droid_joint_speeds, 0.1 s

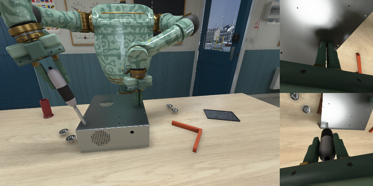R joints 93 33 -92 62 -105 101 -22, 577 -216 262, -9 28 -96, -30 91 29, 31. L joints 88 12 -111 84 108 -79 115, 461 31 120, 0 0 -100, -32 95 0, 5. Torso joints 369. Base. Camera 981 -33 364, -93 13 -35, 14 99 -1

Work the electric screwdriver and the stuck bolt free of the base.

[0.05, -0.05, -0.05, 0.10, -0.11, 0.01, 0.17, 1.00, 0.00, 0.00, 0.00, 0.00, 0.00, 0.00, 0.00, 0.97, 0.000, 0.000, 0.000, 0.00]
